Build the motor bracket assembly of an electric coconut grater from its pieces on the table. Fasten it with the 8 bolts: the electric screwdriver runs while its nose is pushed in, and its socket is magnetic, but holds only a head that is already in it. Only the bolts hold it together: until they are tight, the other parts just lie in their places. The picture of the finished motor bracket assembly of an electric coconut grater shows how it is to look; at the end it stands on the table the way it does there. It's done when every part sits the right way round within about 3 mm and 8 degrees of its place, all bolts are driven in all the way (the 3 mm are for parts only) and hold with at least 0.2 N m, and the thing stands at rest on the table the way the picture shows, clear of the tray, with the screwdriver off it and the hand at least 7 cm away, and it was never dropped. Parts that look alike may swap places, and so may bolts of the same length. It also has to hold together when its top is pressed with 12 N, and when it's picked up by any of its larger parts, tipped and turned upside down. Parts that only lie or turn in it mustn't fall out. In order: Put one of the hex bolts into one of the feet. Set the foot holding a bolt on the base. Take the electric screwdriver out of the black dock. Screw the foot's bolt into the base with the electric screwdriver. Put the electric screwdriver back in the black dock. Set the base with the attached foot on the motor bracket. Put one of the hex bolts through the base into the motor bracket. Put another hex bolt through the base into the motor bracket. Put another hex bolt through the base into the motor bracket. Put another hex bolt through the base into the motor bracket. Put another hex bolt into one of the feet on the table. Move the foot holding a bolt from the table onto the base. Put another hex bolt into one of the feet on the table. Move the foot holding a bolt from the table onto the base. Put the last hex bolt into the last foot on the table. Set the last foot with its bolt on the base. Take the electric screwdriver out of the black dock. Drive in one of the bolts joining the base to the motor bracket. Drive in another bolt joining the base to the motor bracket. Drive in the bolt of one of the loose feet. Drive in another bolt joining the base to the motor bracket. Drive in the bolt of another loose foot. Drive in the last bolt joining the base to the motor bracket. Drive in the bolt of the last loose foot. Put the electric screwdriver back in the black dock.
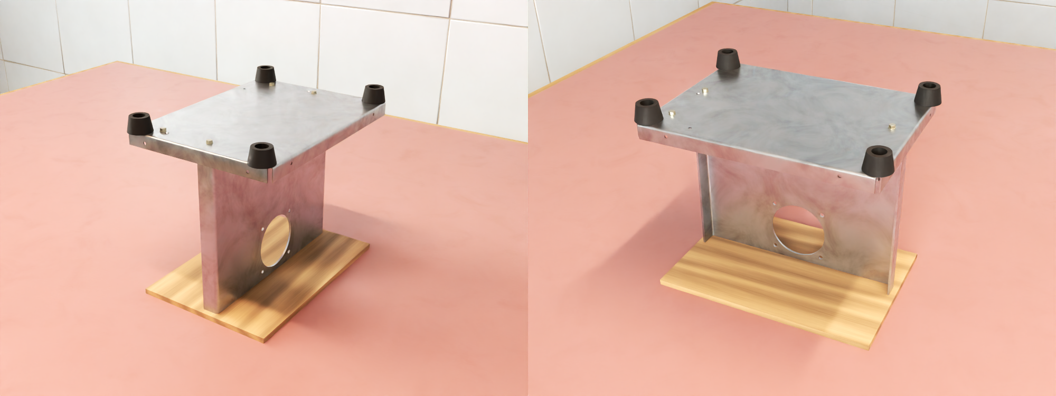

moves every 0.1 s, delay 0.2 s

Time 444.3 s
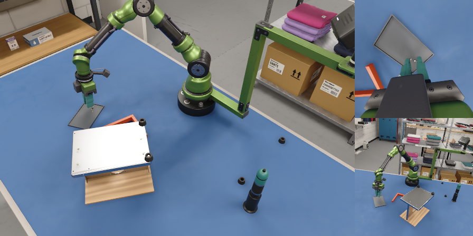C547 R409721471492599493433500574016e474617491

R501500498498481501500e501499499
R502500499498481501500
R502499498498481501500e501499500
R502500497498481501500
R502500497498481501500e500500498
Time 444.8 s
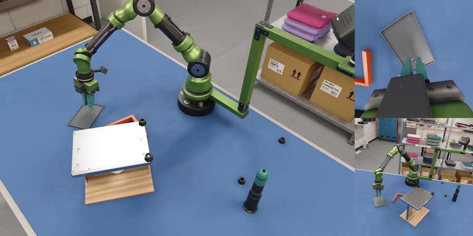C547 R410721470494599488413501549015e474617491

R502500499499482501500
R502499498499482501500e499501500
R502500499498481500500
R502500498498481500500e498502499
R502499498498481500500
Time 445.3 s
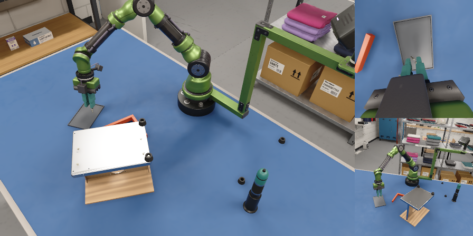C547 R411721469498598483401500516015e474617491

R502499497498481500500e498502499
R502500499498481500500e497503498
R502500498498481500500
R502500498498482500500
R503500499498482499500
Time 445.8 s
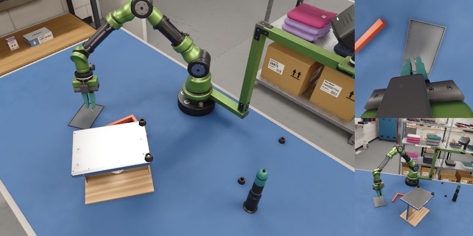C547 R412720468505598479402500478015e472619491

R503500499498481499500e496504498
R502501499498482500500
R502506499499486500500
R501510500499491499500
R501512499
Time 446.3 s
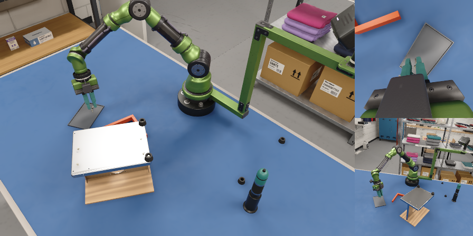C547 R413721467512597479413500451015e470621491

R500511500500499500500
R500507500
hold
R500500500
hold
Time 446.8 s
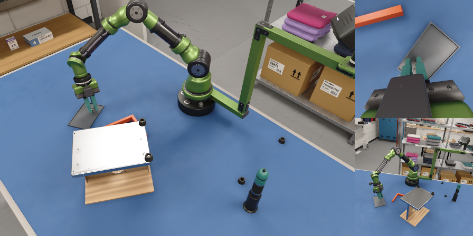C547 R414726467513597479414500448015e468624492

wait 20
R500501500
R499502500
R499504500
R498505500
R498505501501500500485
R499503501
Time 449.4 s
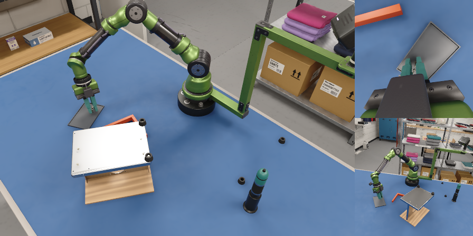C547 R413727467513597479414500448015e467624492

hold
hold
hold
hold
hold
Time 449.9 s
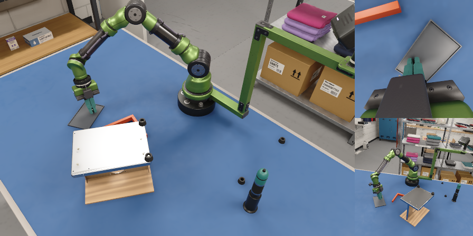C547 R413728467513597480414501448006e466625491

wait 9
R499497499
R498494499
R493494496
R489497493
R488500493
R490502494
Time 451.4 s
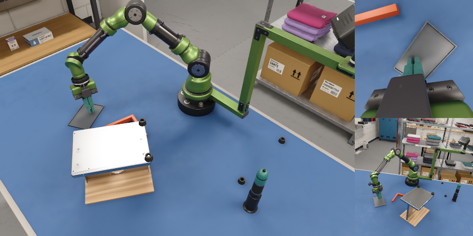C547 R410726465513597480414501448006e466626490

R494505496
R497506498500500501514
R499504500500500501509
hold
hold
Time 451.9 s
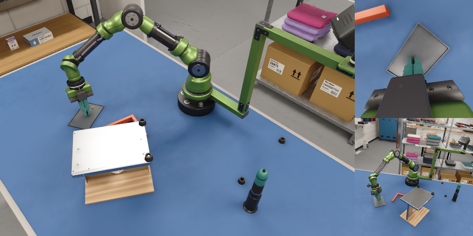C547 R407728464512597480414500448006e463628489

hold
hold
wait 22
R500501501501500501500
R499501503503501502500
R497501506507503503500
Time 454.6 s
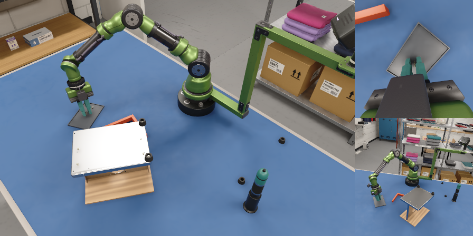C547 R407728464511597481414500448015e464628489

R495502508510505504500
R495502509511506506500
R496502510510505506500
R497502507507504504500
R498501504505502502485
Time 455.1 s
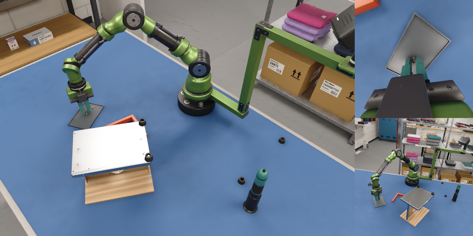C547 R405728468502600496410500456015e466625484

R498501503503501501500
hold
hold
hold
hold
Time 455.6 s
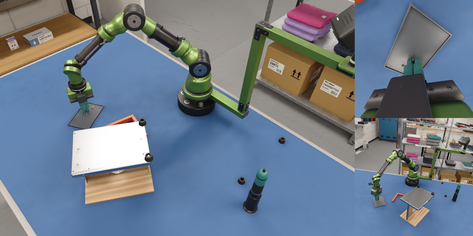C547 R405729469501600500410500457006e466625482

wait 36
R501496500
R501490500
R507486498500502500500
R515486496501506500500
R527487493502510501500
R539490490502513501500
R547492487502516500500
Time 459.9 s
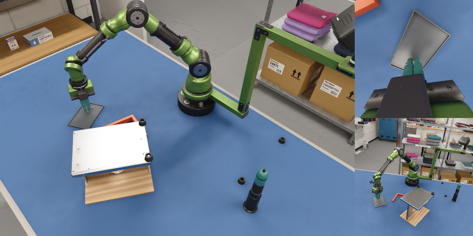C547 R411722467500600501406500465006e472618480

R550493486502518500500
R552493486503518500500
R554493487503518499500
R555493488503518499500
R555493487503518499500
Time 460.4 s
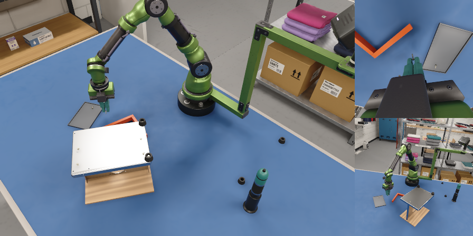C547 R438718461500600505400500496006e491606475

R554493485503518499500
R553494485504518498500
R553494485505517498500
R554493485506516497500
R553492484507516496500
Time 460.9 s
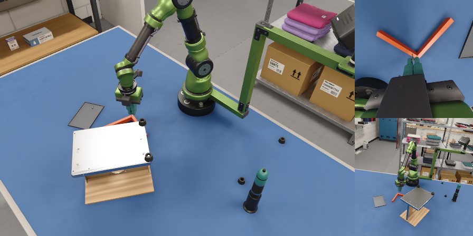C547 R467715454503599512404500528006e509600475

R552493483508515496500
R553493482509514495500
R554492481510514493500
R555492480511513491500
R555493478511512490500
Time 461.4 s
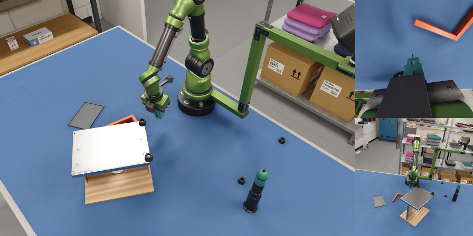C547 R492711446513596523414500551006e517599475

R555492478512511490500
R555492478512511489500
R556493478512511487500
R557494480511511487500
R559496483511511487500
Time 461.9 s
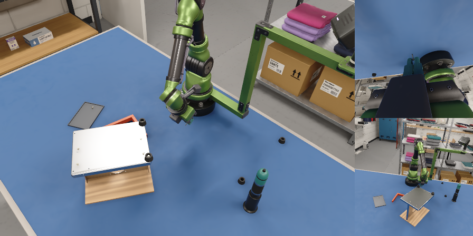C547 R521707436535586538427500568006e513601464

R559498486510511486500e490512474
R559501489509511486500
R558502491508512486500
R558503494508511486500
R558504497507511487500
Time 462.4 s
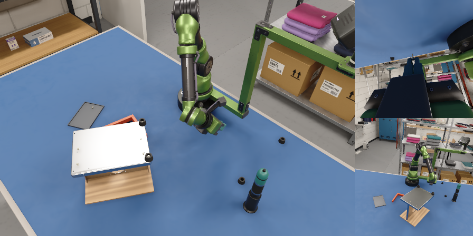C547 R552707429561566544441500581006e510608450

R558506500506511487500
R557507501505511487500
R557508501505511487500
R557509501504511488500
R554509502503510488500
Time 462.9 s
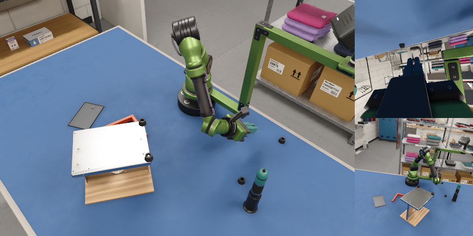C547 R583710430581545538458500591006e511618435

R549508502503509489500
R538510501502508491500
R526513500501506493500
R514514499
R506512499
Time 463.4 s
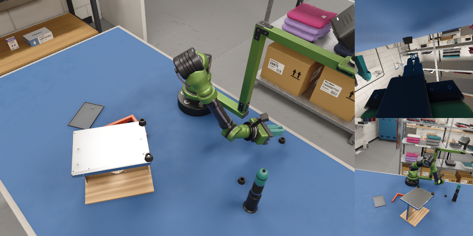C547 R607715432593527527472500596006e512636419

R502508498
hold
R500501499
hold
hold
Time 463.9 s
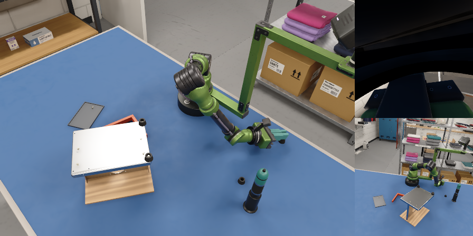C547 R610719432594524525474501596006e513640417

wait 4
R500502501
R501504501
R501505500
R500505500
R500503500
hold
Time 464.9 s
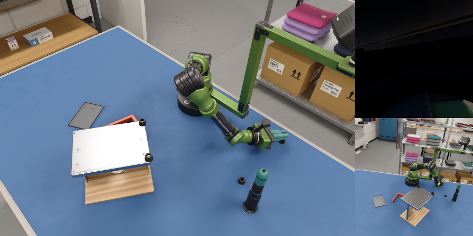C547 R610721432594524525474501596006e513642416

hold
hold
hold
R500500500500501500516
hold
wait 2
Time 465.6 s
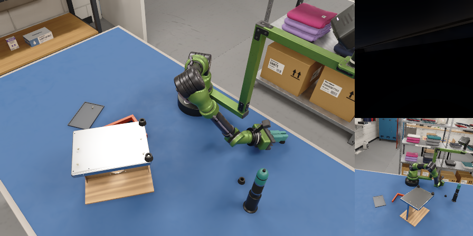C547 R610721432594524524475501597006e513642416

hold
hold
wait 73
R500499500
R500494500
R499489500500499500505
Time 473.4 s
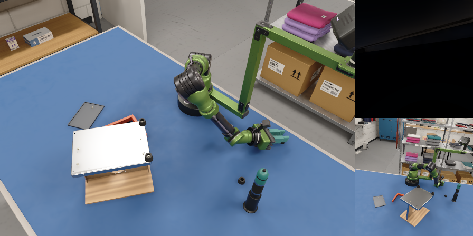C547 R610721432594524524475501597022e513642416

R495487501500495499500
R491487501500491499500
R492493499500487500500
R496499497500483501504
R501502495499481502500
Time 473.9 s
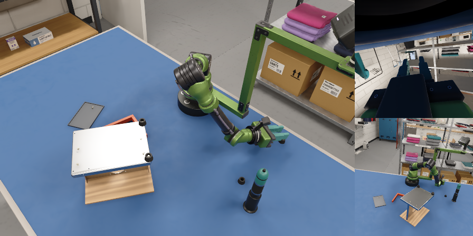C547 R607716432589524538460501592031e514636419

R503504494499481503504
R505504494497482505500
R505504495495484507504
R504503498492488510500
R503503501489493512503
